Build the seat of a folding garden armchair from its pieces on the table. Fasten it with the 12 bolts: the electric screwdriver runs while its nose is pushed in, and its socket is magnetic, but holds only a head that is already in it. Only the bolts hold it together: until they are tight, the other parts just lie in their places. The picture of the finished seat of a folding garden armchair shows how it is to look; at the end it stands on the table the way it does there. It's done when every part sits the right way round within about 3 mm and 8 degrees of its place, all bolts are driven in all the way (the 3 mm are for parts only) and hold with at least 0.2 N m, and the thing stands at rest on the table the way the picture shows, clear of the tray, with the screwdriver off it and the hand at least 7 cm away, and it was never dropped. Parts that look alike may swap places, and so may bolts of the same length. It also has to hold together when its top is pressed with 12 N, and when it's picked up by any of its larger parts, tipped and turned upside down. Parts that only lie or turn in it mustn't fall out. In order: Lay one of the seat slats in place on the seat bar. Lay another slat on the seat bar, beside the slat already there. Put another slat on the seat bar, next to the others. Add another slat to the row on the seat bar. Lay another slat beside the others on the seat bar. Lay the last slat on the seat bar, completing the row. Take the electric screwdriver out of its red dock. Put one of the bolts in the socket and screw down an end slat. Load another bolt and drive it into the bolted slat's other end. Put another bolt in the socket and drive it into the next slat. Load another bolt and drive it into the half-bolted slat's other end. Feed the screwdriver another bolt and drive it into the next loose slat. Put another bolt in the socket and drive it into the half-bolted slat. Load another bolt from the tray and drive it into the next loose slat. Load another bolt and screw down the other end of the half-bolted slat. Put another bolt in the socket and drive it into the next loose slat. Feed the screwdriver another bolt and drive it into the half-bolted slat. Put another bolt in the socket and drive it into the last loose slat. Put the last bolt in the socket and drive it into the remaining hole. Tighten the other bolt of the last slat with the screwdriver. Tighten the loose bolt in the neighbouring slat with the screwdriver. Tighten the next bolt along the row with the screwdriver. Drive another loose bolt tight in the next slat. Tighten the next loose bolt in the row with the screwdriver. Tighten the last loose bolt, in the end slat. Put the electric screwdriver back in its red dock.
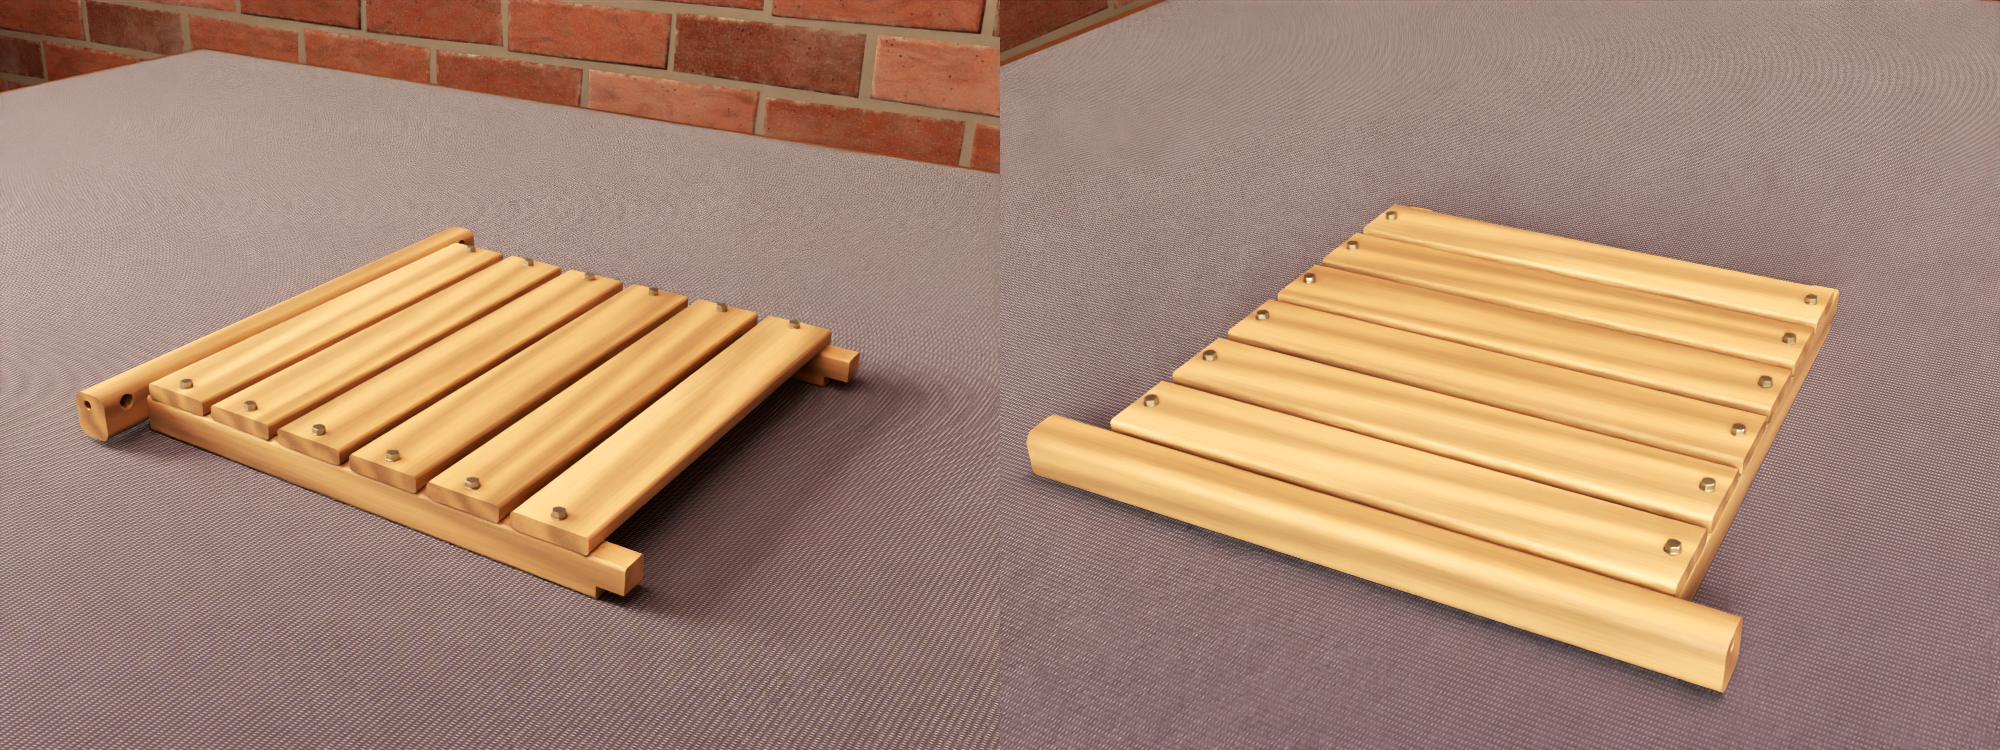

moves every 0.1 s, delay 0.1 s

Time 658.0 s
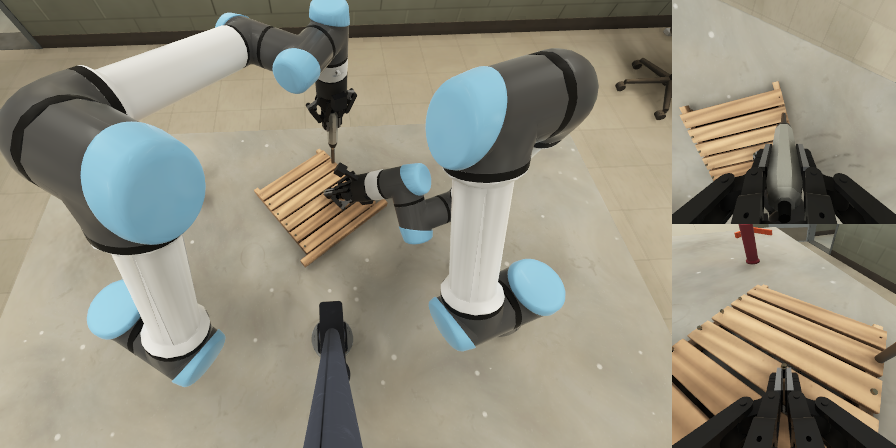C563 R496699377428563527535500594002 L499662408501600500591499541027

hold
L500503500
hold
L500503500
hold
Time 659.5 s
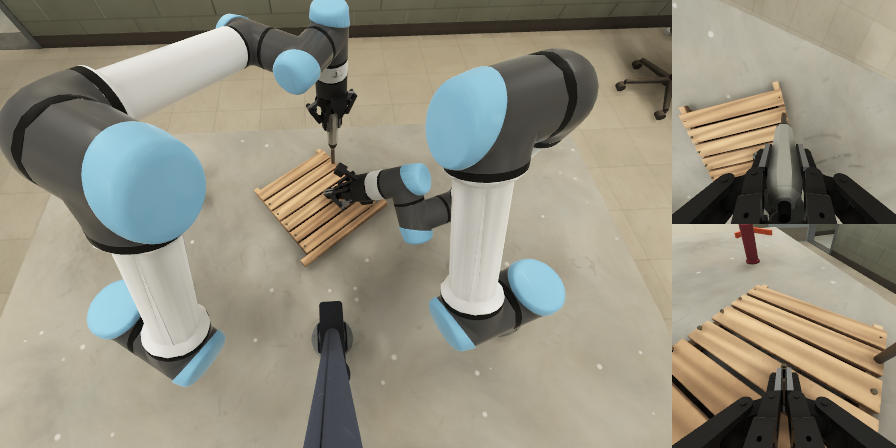C563 R496699377428563527535500594002 L499662408501600500591499541027

L500503500
hold
L500503500500500500500
hold
hold
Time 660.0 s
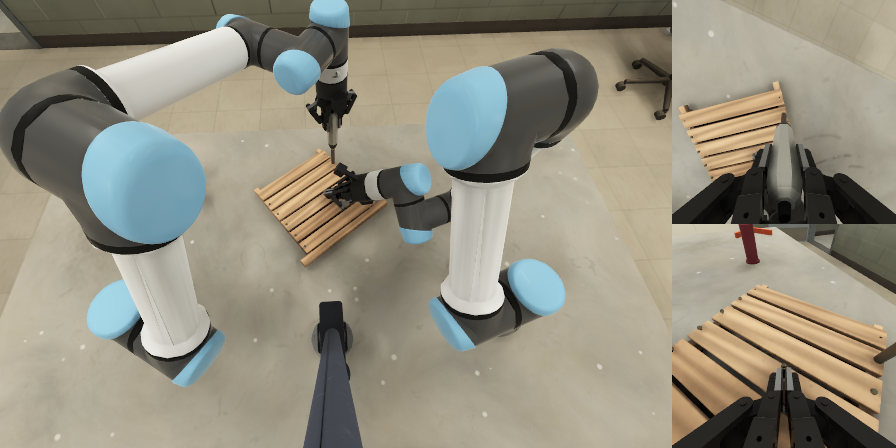C563 R496699377428563527535500594002 L499662408501600500591499541027

L500504500
hold
hold
hold
hold
hold
L499504500
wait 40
L500503500
L500501500
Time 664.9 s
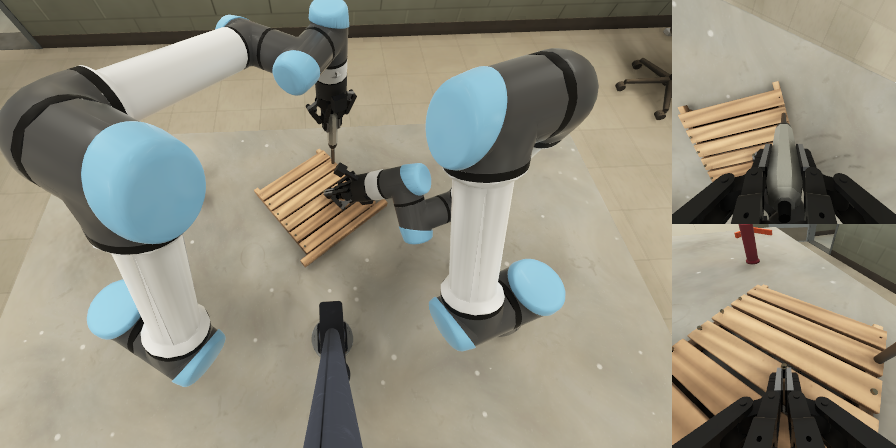C563 R496699377428563527535500594002 L499662408501600500591499541027

L500497500
L500493500
L498487499499500499500
L494478498498500498500
L486474495496500494500
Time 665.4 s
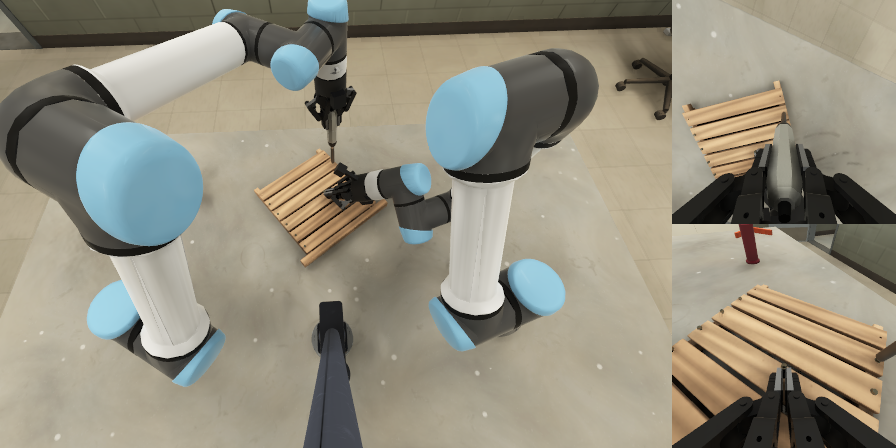C563 R496699377428563527535500594002 L498658408502600499591499541027

R500503501 L475476490492501490500
R500501501 L464479484490501484500
R500499501 L456484478490500480500
R500495500 L454490473491500478500
R500490500 L455497469494499478500
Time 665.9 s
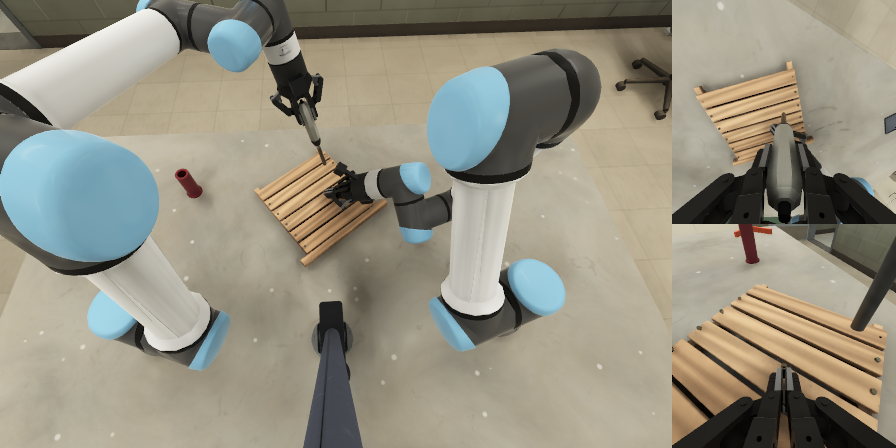C563 R496699377428564527535500594002 L481648400528595485589481542027

R500488500 L464503470496498482500
R500489500 L478507477498499488500
R500491500 L490509485499500494500
R499493500 L499508492
R500496500 L502506497
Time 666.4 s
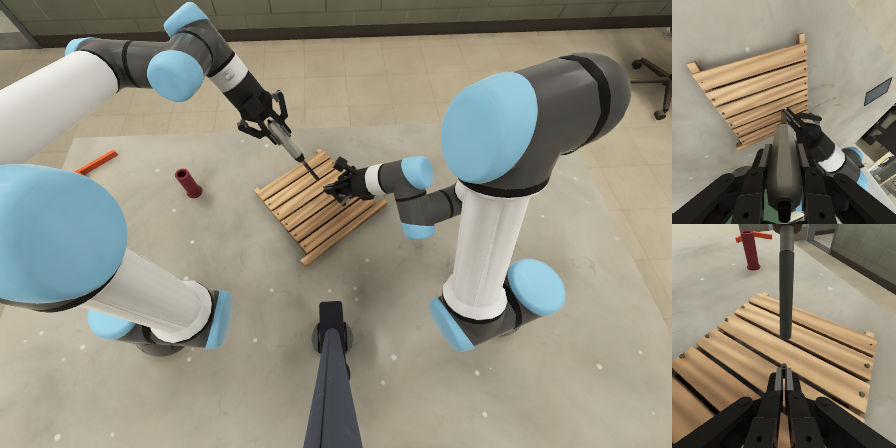C563 R496693377428564527535500594002 L467651388550584481581462545027

R500498500 L503505499499500500500
L502503500
L502502500500500499500
hold
hold
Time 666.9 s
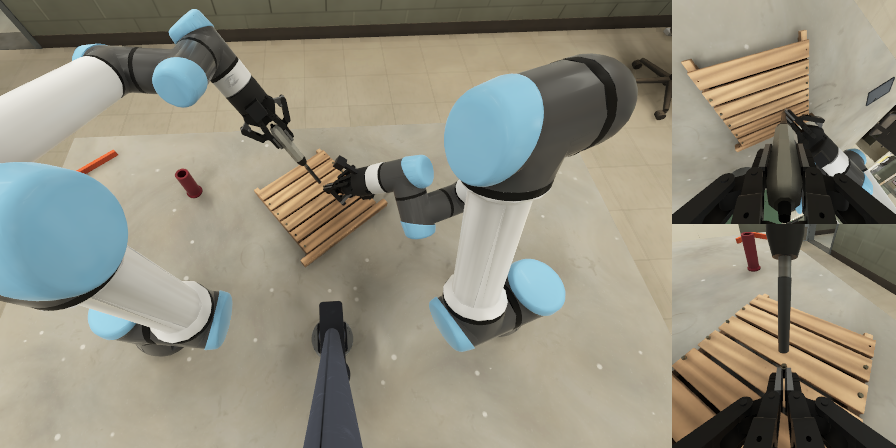C563 R496693377428564527535500594002 L469653387550584480581462545027

L500500500
hold
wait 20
L501500499
L502501499
L502502499
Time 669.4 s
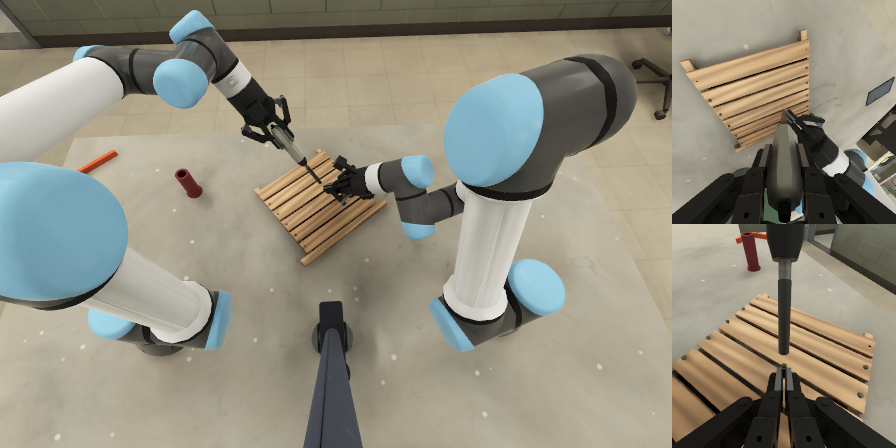C563 R496693377428564527535500594002 L469654387550584481581462545027

L502503499
L502503499
L502502500
L501502500
L501502499
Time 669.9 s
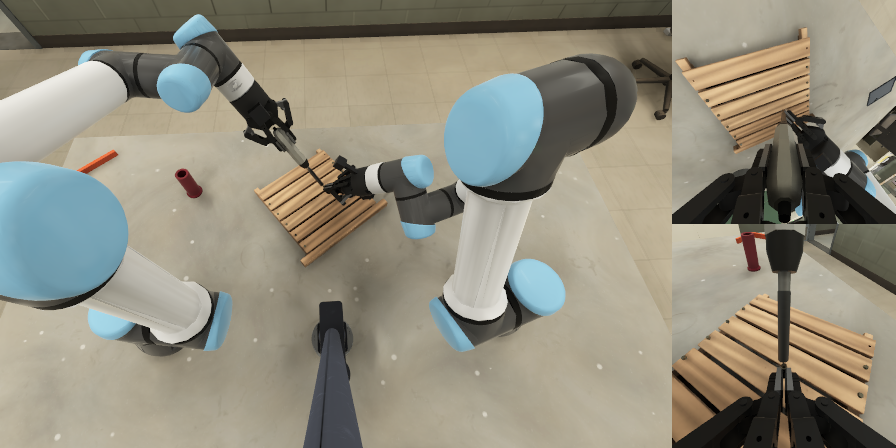C563 R496693377428564527535500594002 L470655387550584481581462545027

L501502499
L501501500499499500500
L501500500497495501500
L501500500494490502500
L500500499489481504500
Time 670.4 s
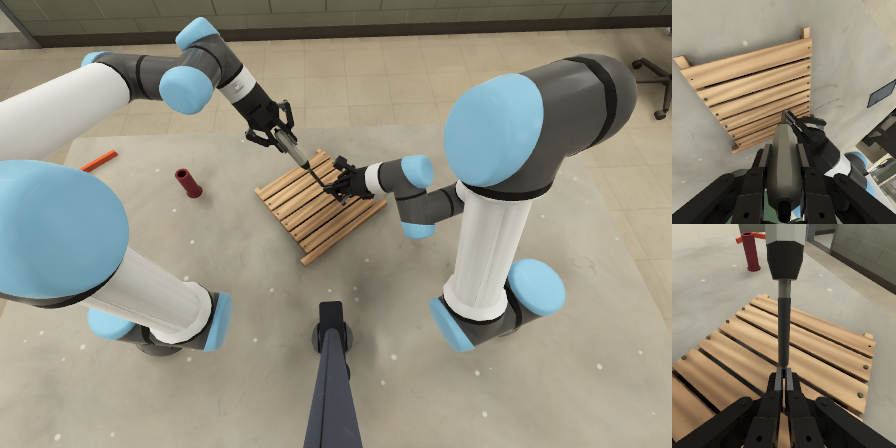C563 R496693377428564527535500594002 L471656387550584480580464548027

L500500499484473505500
R500499500 L500500499482471506500
L500500500485475505500
L500500500495492501500
L501500500507512497500
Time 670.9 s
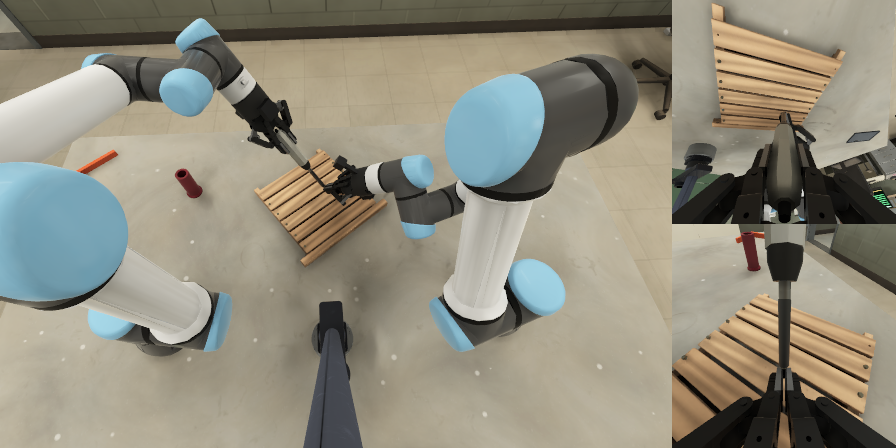C563 R496693377428564527535500594002 L471657386551584481552488585027

L501500500516527494500
L501500500521536492500
L501501500523538492500
L501501500523539492500
L500500500523538492500
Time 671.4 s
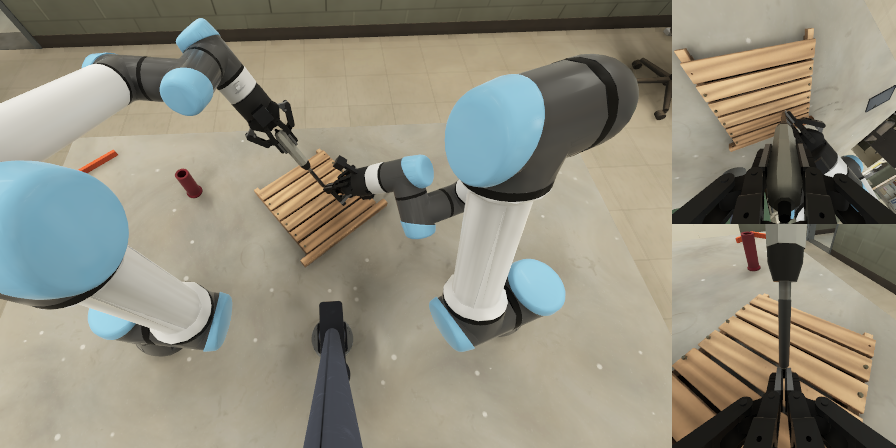C563 R496693377428564527535500594002 L471656387551584481578465551027

L500500500521535492500
L500500500512521496500
L500500500502504500500
L500500500493489503500
L500500500487479505500
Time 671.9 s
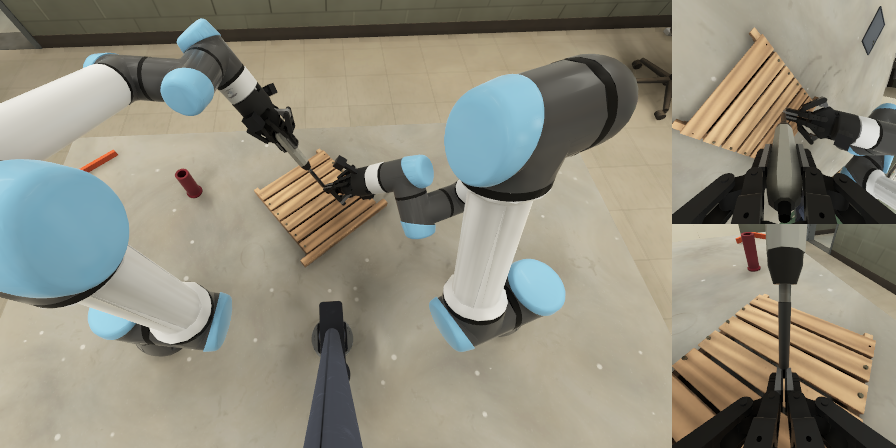C563 R496693377428564527535500594002 L471657387551584480585447492027

L500500500485475506500
L500500500485475505500
L500500500488481504500
L500500500492487503500
L500500499496493501500
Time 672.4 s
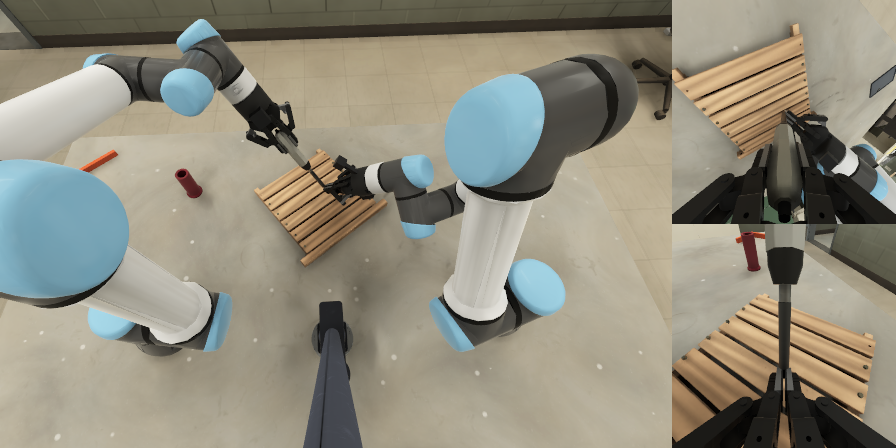C563 R496693377428564527535500594002 L471657387551584481583458536027

hold
L501500500
hold
hold
L500500500500500500500
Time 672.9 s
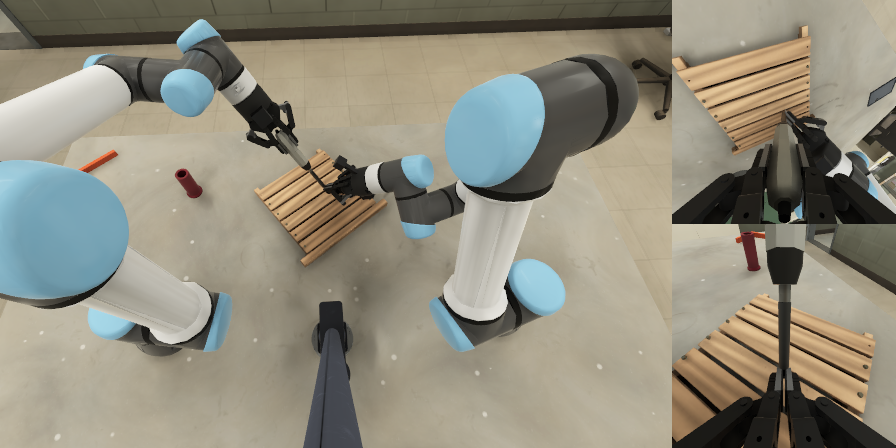C563 R496693377428564527535500594001 L471657387551584481581462545027

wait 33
R500500500500500500514
R500500500500500500509
hold
hold
hold
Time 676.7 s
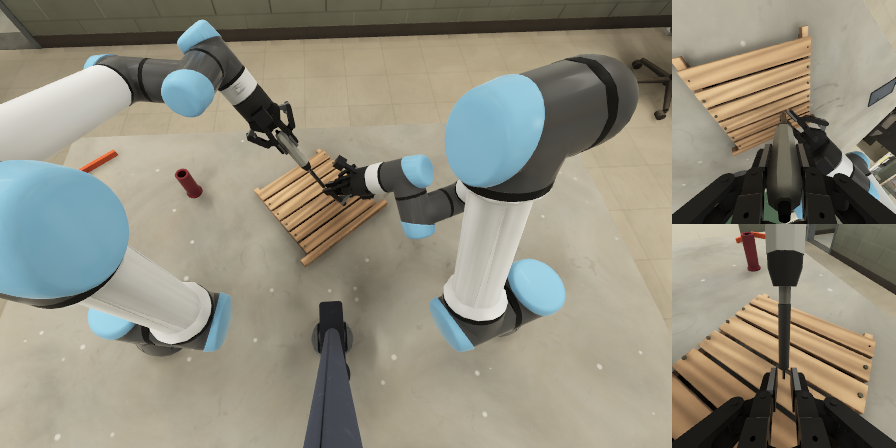C563 R496693377428564527535500594014 L471657386551584481581462545027

hold
L500498500
R502498499 L499498500
R505496498 L499498500
R509492497 L497495501
R513487496 L495492502
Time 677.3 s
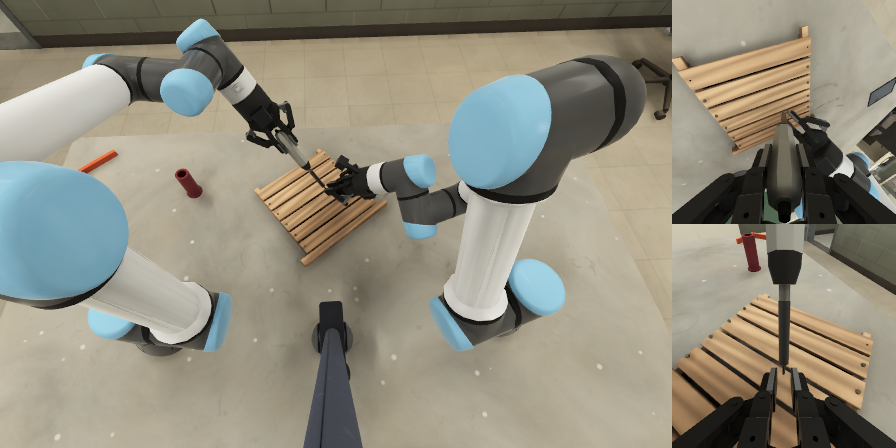C563 R497692376428564527535500594015 L471657386551584481581462545027

R519480496501499500500 L490489501500500502500
R524477498502499498500 L485487500501500504500
R527478503506496495500 L480487499503501508500
R531480509510493491500 L477489497504501513500
R535484513514489487500 L476492495505501516500
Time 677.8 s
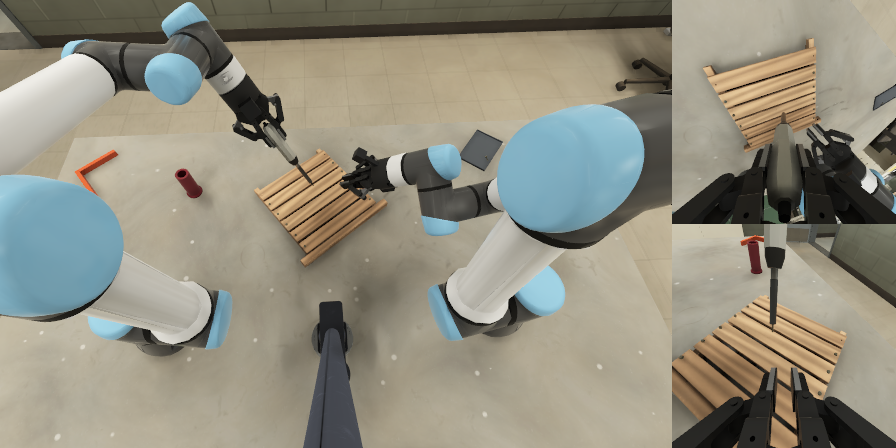C563 R510681376430565528531492595015 L463651387543589483584468543027

R536488515517486484500 L476495493505501518500
R537491517518484481500 L476498492506500518500
R538492518518482480495 L476500491507500518500
R538494519517481480500 L477503491507500516500
R539496520516480480500 L479506492506499514500
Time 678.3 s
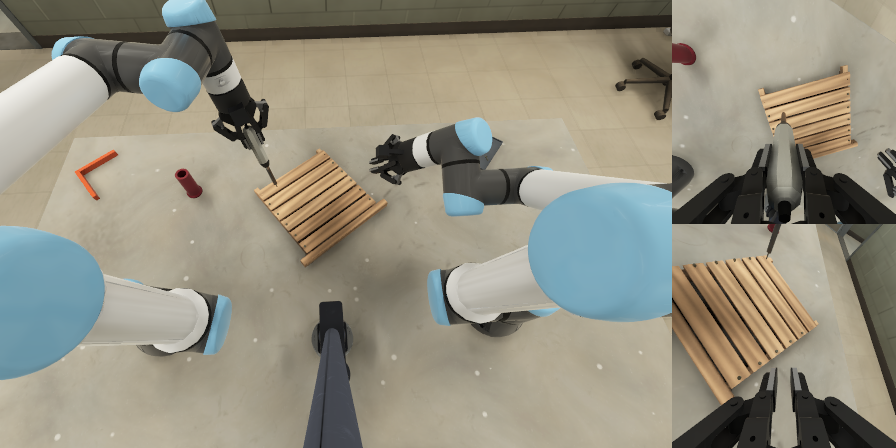C563 R530675384443575532495458590009 L450649383513599494591491541027

R539497520514479480500 L485507494504499509500
R539498520512479479500 L491507496502500505500
R538499520511478480500 L496505498
R538500520510477480500 L499503500
R539501520509476480500 L500502500
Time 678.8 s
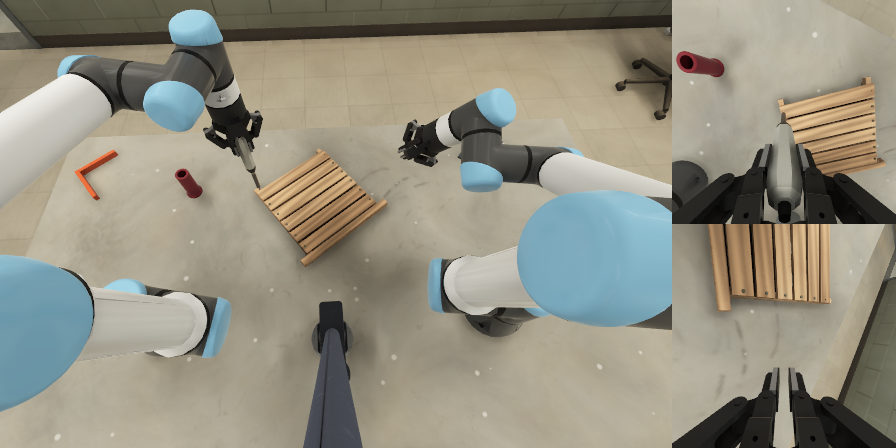C563 R549674393457584532450448570010 L444653381501600500591499541027

R539501521508475481500 L500502500
R538501521506474482500
R537502521505474482500 L500501500
R537504521503474483500 L500501500
R537505521502473484500 L500502500
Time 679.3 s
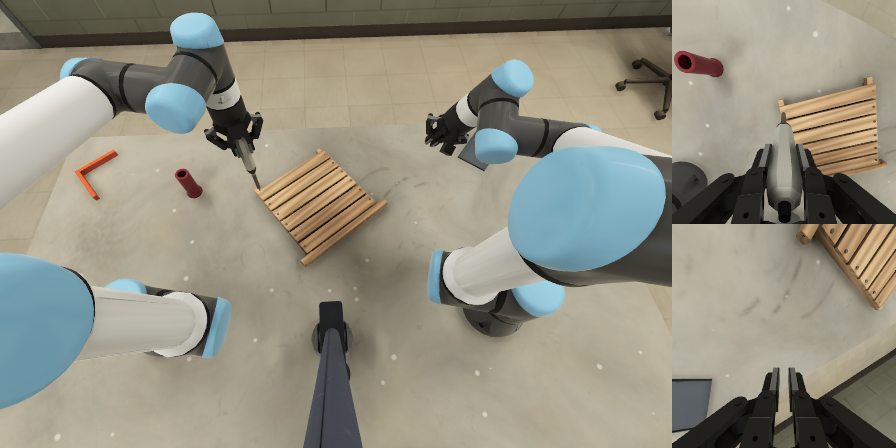C563 R571675405474593527409468525010 L444654381501600500591499541027

R538505521501472485500
R538506521500472486500 L500501500
R537507521499471487500
R536508520498471488500 L500501501
R536509520497471489500
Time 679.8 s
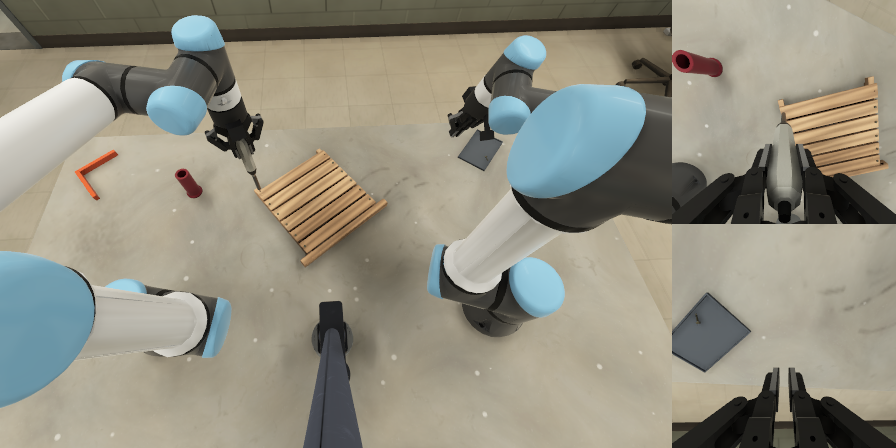C563 R590678415486597517403490478010 L444655381501600500591499541027

R536511520496471490500 L500500500
R535513519495472491500
R533516518495473492500
R529518516496478495500
R524520513497484497500
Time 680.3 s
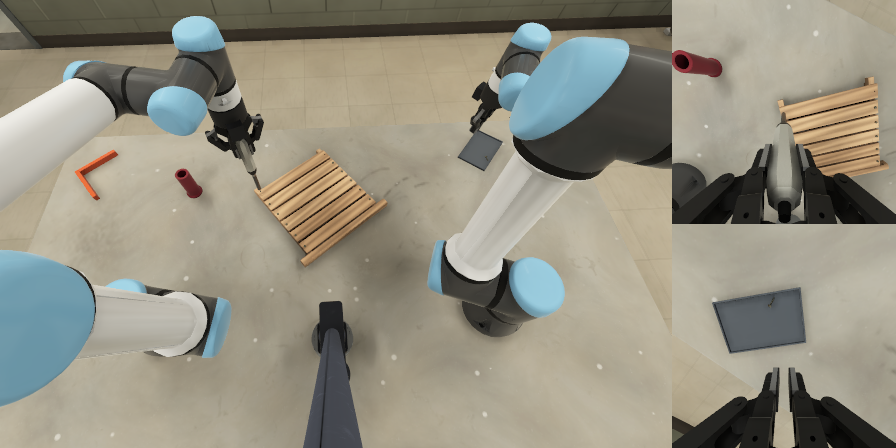C563 R611685426498600503430501428010 L444655381501600500591499541027

R516519509498491497500
R508517505
R503513502
R501508501500500500500
R500504500
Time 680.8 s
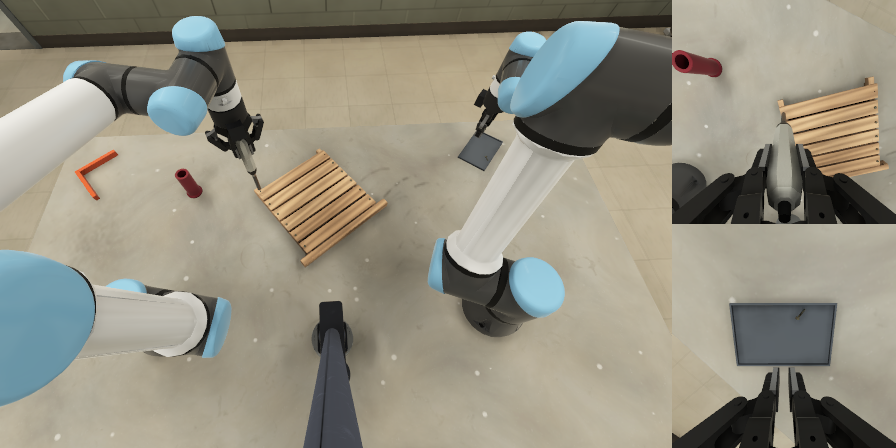C563 R617694429500600500439500421010 L444655381501600500591499541027

hold
hold
hold
hold
hold
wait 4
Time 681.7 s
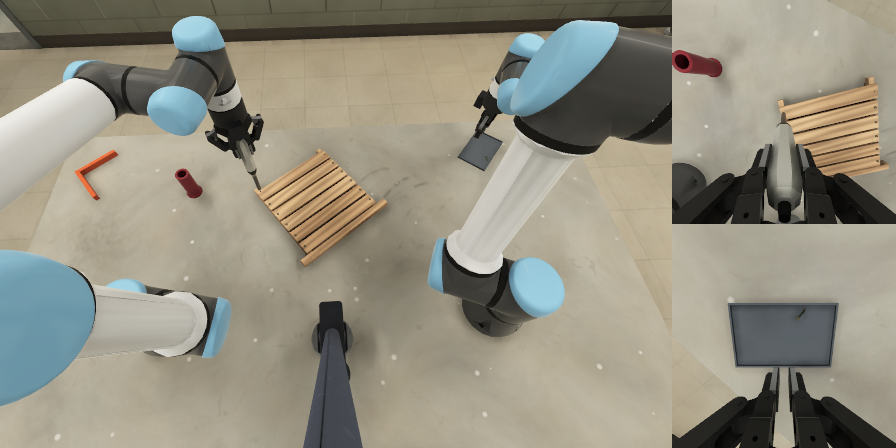C563 R617695429500600500439500421010 L444655381501600500591499541027

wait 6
L500500499
L501501498
L501501498
hold
L501500498
